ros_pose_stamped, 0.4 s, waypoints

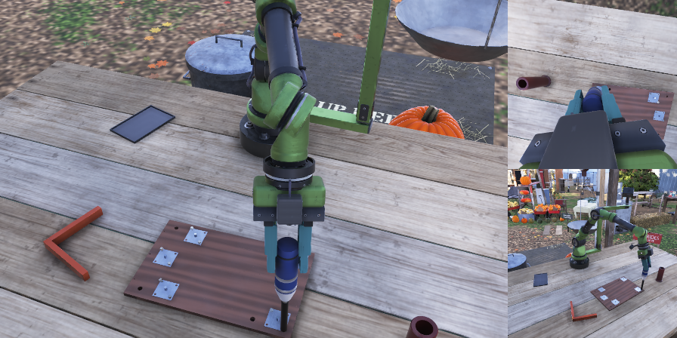R 525 204 954, 33 12 -94, 34 -94 0, 34. Camera 966 331 1502, -72 -29 -64, -36 93 -1
pose: {position: {x: 0.5252, y: 0.2041, z: 0.9538}, orientation: {x: -0.969, y: -0.171, z: -0.177, w: 0.032}}
gripper: {position: 0.0345}

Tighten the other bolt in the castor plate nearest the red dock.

pose: {position: {x: 0.5253, y: 0.2036, z: 0.9491}, orientation: {x: -0.969, y: -0.171, z: -0.177, w: 0.032}}
gripper: {position: 0.0004}
